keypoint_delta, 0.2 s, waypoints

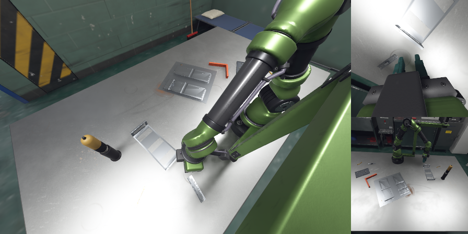R 45 463 91, -4 100 1, -9 -1 100, 30. Camera 531, 0 85 52, 100 0 0

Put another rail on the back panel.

R511510452515500501493500496
